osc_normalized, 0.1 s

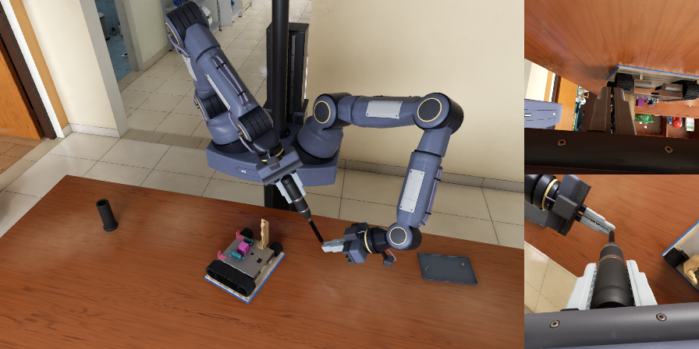R 392 136 243, 8 49 -87, 46 -79 -41, 32. L 410 240 80, -15 -81 -56, 98 -17 -1, 2. Base. Camera 1143 244 915, -76 -20 -62, -24 97 -1

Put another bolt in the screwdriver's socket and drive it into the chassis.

[0.000, 0.000, 0.000, 0.000, 0.000, 0.000, 1.00, 0.001, -0.002, 0.008, 0.000, 0.000, 0.000, 0.99, 0.000, 0.000, 0.000]
